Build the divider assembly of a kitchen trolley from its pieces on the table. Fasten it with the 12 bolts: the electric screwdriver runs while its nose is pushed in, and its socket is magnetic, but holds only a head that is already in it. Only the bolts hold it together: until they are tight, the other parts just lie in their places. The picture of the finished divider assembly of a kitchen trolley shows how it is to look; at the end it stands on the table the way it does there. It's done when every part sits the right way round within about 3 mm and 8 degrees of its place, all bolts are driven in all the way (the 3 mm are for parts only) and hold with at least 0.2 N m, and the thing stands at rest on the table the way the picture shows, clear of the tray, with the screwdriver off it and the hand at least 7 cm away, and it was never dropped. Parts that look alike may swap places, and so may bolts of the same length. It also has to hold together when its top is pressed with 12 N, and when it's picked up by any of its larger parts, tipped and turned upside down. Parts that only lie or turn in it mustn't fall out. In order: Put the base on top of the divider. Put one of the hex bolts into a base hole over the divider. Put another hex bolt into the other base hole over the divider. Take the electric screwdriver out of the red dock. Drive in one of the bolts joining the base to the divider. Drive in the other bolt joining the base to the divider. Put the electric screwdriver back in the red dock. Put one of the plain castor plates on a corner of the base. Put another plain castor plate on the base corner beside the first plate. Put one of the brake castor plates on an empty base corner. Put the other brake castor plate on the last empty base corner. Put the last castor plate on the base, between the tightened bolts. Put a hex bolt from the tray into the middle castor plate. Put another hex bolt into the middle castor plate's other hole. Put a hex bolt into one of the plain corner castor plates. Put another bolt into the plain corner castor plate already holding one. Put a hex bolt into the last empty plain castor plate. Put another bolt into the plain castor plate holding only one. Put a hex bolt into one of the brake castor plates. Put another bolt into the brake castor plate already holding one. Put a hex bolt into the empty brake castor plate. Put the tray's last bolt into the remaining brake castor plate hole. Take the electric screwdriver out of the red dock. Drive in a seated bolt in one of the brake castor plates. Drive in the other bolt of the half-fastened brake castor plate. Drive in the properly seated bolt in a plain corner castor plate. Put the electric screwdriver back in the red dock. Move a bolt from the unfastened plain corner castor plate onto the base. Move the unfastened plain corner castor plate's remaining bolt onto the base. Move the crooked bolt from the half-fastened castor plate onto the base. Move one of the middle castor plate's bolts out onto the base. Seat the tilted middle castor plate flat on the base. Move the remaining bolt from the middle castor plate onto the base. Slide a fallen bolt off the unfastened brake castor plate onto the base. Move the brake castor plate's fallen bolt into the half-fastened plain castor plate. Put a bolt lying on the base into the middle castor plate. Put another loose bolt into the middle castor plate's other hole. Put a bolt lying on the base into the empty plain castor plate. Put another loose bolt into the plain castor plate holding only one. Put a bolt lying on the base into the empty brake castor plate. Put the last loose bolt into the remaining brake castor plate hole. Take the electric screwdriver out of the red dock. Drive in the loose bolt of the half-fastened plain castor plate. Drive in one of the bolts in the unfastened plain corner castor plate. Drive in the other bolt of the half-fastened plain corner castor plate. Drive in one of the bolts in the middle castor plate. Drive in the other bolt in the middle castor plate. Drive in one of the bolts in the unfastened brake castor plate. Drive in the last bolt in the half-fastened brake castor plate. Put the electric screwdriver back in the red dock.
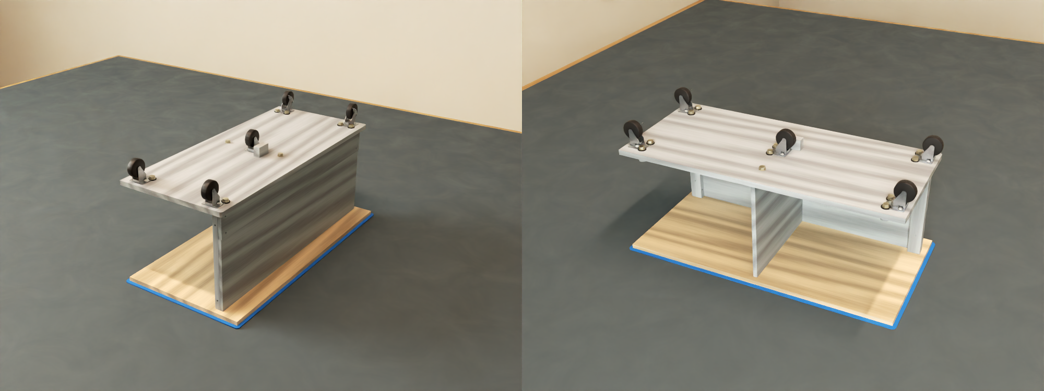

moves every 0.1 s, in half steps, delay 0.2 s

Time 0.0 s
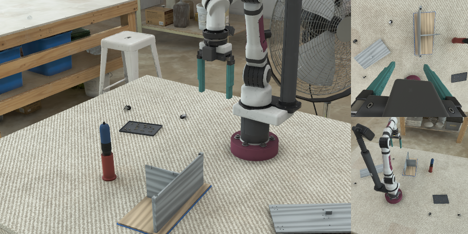C524 R518638589499600500421499562080

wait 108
R497502499500500500460
R491510496
R483520494502498499500
R469534490502496499500
R456548488502494499500
R445562488502494499500
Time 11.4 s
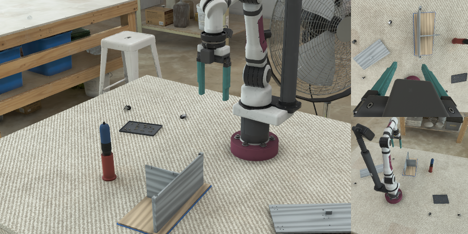C524 R516640588500600501421499561062

R437570488502494499500
R435574487500494500500
R433576488501492502500
R434576490499492503500
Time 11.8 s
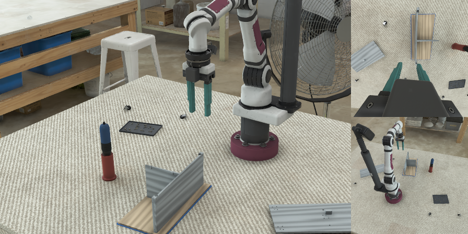C524 R505652586501600502419500558040

R432574491497494502500
R432574491497494502500
R436572493498494504500
R442564496496494505500
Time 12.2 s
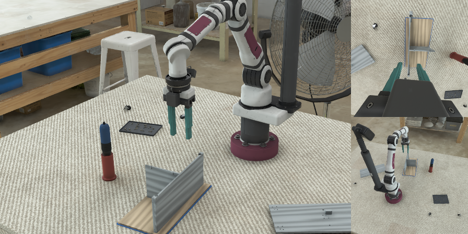C524 R491668583502600503416500554040

R454550496496494505500
R468534497
R483520498
hold
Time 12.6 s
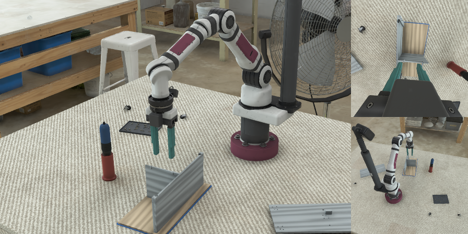C524 R480682582500600501413500550040

R497502499498500501500
hold
hold
hold
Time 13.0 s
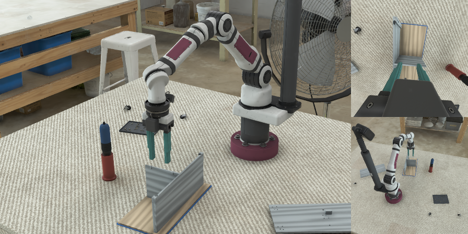C524 R477684581500600500413499549040

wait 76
R502498499500498500494
R508498493500494500500
R519498485501488502500
R536496470499476503500
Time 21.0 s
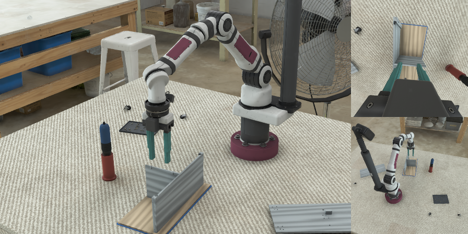C524 R478684581499600500413499548040

R552496458499464503500
R570500450499456503500
R585504447501450502500
R595512452502448499500
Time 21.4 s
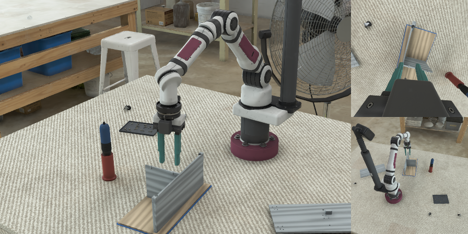C524 R487683574497600500405497530034

R601518458502448496500
R602524464502450496500
R603528471502450496500
R605530474504450495500
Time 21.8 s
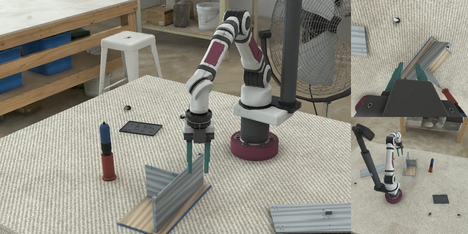C524 R507686565497600501400497492034

R605528478504450495500
R606528480502450496500
R608528484501450497500
R608528486500450496500
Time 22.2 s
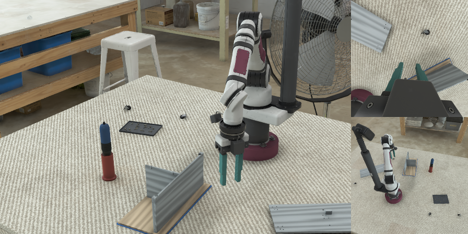C524 R529692560498600503410499457034

R607528489500450496500
R606530492500450496500
R606530496500450496500
R608530500500450496500
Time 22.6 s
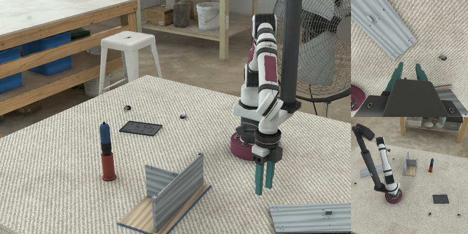C524 R552698558498600503431500427034

R608530503498450497500
R606530504498450497500
R605530506498450497500
R597526509498454497500
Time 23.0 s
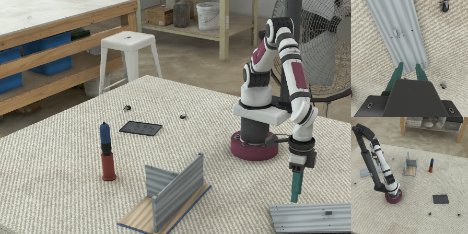C524 R575705558498600502462501407034

R585522511498462497500
R561516509498472497500
R538510506498482497500
R520506502498490497500
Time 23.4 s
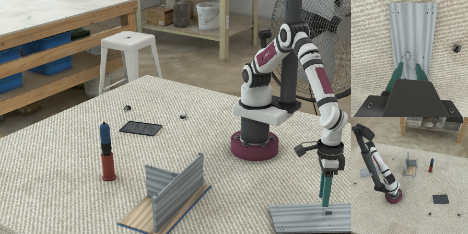C524 R594710561499600500492500400034

hold
hold
hold
hold
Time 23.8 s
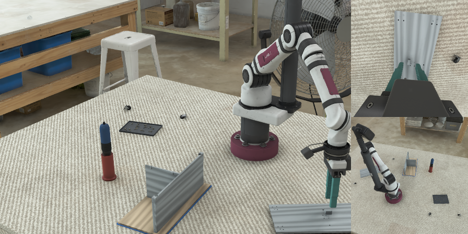C524 R598711561500600499499499400034

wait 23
R500502500
R498506501
R498512501500500500488
R498518501
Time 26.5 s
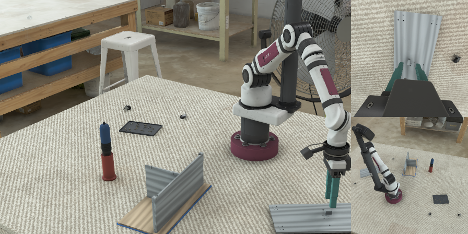C524 R598711561500600499499499400034

R498524501500502500500
R498528501
R499528503
R498522501
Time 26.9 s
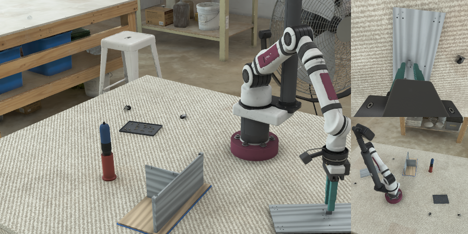C524 R598716561500600500498500400022

R500516500
R500510500500500500500
R500506500
hold
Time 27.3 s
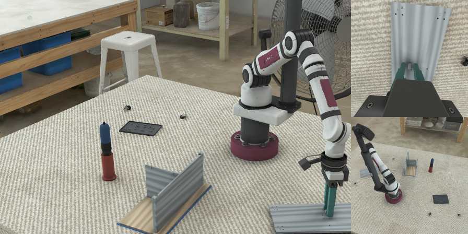C524 R597720562500600500498500400022

hold
R500500500500500500478
hold
hold
hold
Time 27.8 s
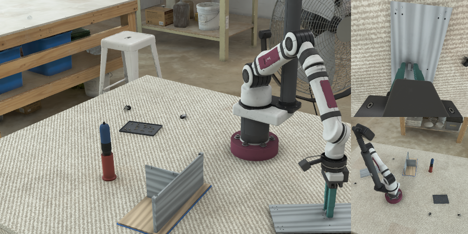C524 R597720562500600500498500400022

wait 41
R500498500
R500492500
R499482498
R496470498500502500500
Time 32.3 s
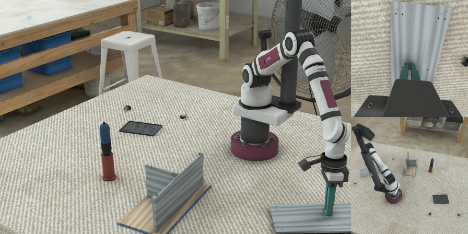C524 R597720562500600500498500400007

R484460496500508500500
R467454491500518500500
R445452485500528500500
R426450483501538502500
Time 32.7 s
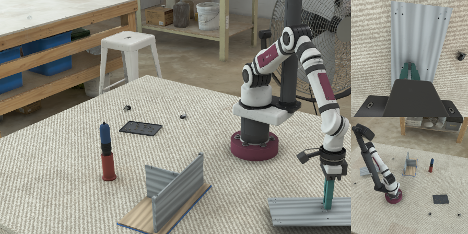C524 R595713561500600499494499400007

R412448484501544502500
R407446487501546502500
R405446492499548503500
R407444498499548503500
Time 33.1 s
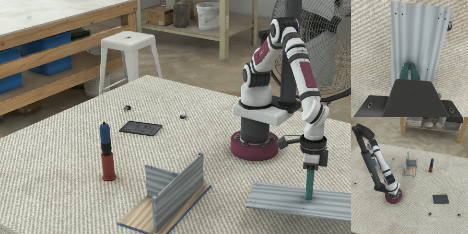C524 R579702557501600500466500406007

R407444503501548502500
R404448509501550502500
R401454513501550502500
R400462519501550502500
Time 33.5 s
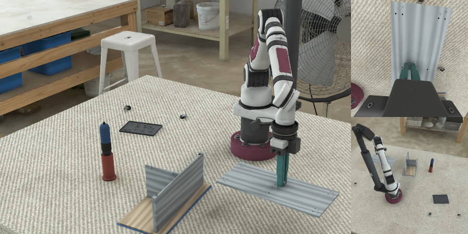C524 R559691557501600499435500424007

R399470521501552502500
R399480526501552502500
R400488530501550502500
R399490533501552502500
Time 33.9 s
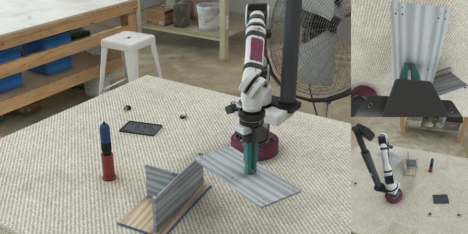C524 R538683560501600499411500454007

R398492536501552502500
R396494537501550502500
R396496539502552503500
R397498541502552503500
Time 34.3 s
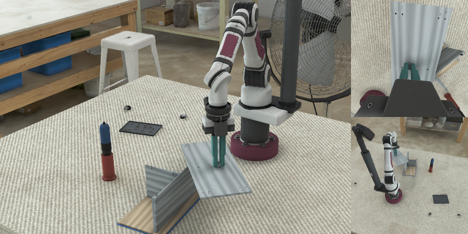C524 R516681567501600499401501489007

R399504542501550502500
R403510544501550502500
R415516540501544502500
R434522534501536502500
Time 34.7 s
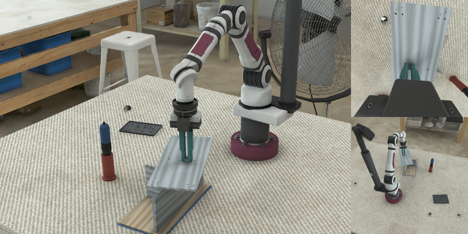C524 R495682575501600500404501526007

R454526524499524503500
R476528514499514503500
R490524506
R497516502
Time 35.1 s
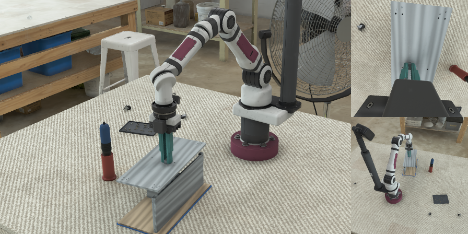C524 R482686582500600499412500548007

R498510501
hold
hold
hold
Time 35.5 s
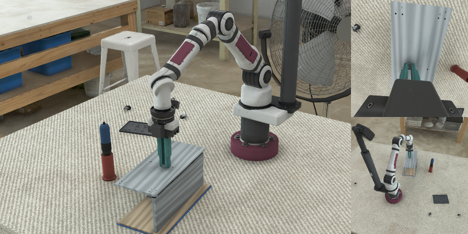C524 R481690582500600499413500549007

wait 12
R503502501
R503506501
hold
R500502500
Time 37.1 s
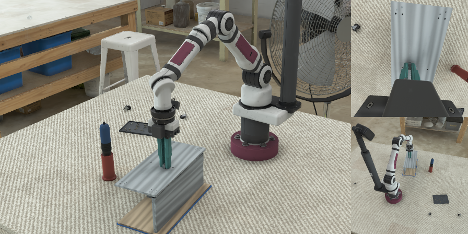C524 R481690582499600499413500549007

R500502500
R498502501
R498500501502502499500
R498500501
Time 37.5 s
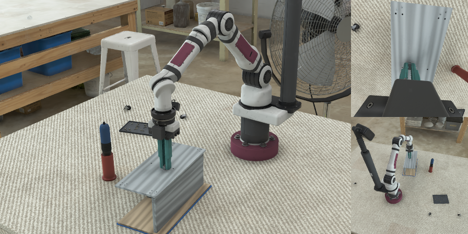C524 R481691582499600499413500549007

hold
hold
R501502502
hold
hold
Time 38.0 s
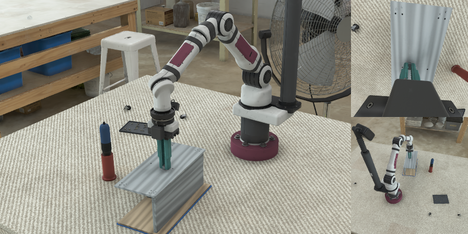C524 R481691582500600499413500550007

hold
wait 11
R500502500
R500504500
R500504500501500502500
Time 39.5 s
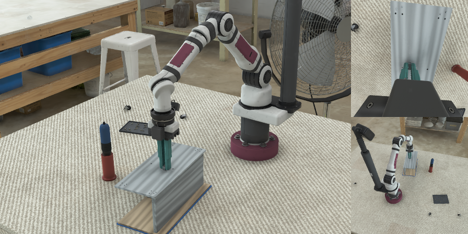C524 R481691582500600500413500550007

R500504500
hold
hold
hold
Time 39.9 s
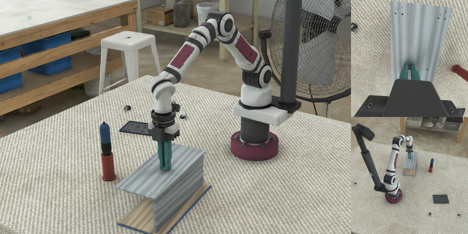C524 R481692582499600501413499550007

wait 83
R500500500500500500515
hold
hold
hold
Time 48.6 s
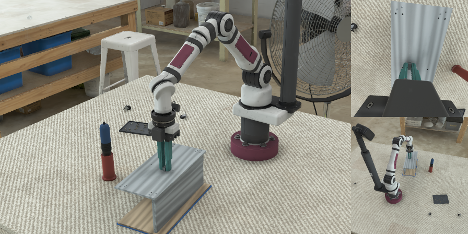C524 R481692582499600500413499550017

R500496500
R500490500
R498480501
R498470504502500499500
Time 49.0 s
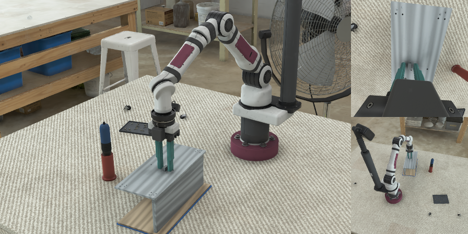C524 R481692582499600500413499550022

R493466516504498500503
R486468536510496501500
R477476560517496502500
R469490582523494500495
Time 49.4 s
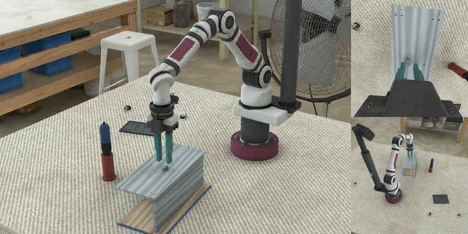C524 R480686585499600502413498549025

R465502599528494500500
R465508608530494499500
R466512612531494498500
R468516613533494497500
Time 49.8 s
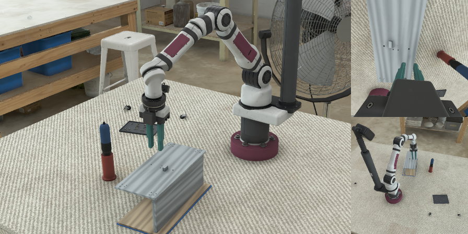C524 R473684603498598518411490544020

R474520612533494497500
R479524611532492495500
R482526612532492495500
R484528613533492493500
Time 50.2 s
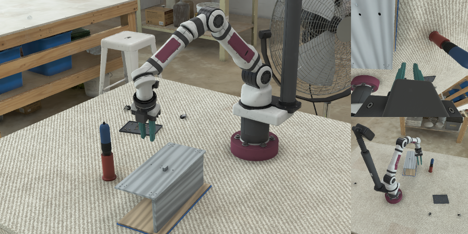C524 R467687626499592539409483537020

R486528612532492491500
R489528613532494491500
R493528612531494489500
R497528610530492487500
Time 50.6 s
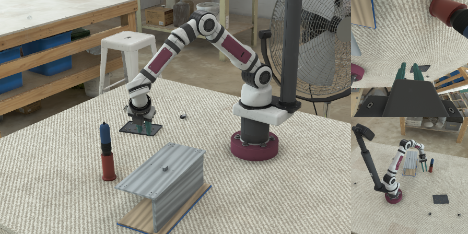C524 R463693649501582558406481529020

R501528610530492487500
R504528611530494487500
R504528611527494487500
R507528612526494485500
